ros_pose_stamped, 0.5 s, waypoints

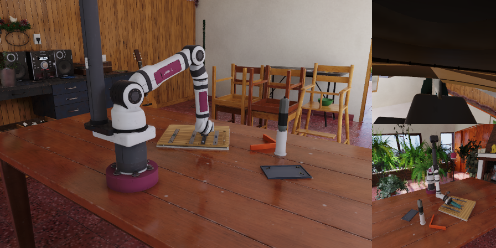R 530 75 40, 80 50 -32, -54 84 -1, 6. Camera -596 -710 457, 75 60 -28, 63 -78 -1
pose: {position: {x: 0.5303, y: 0.0752, z: 0.0398}, orientation: {x: -0.231, y: 0.780, z: 0.157, w: 0.561}}
gripper: {position: 0.0062}

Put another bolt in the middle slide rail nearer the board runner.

pose: {position: {x: 0.5303, y: 0.0752, z: 0.0352}, orientation: {x: -0.231, y: 0.780, z: 0.157, w: 0.561}}
gripper: {position: 0.0003}
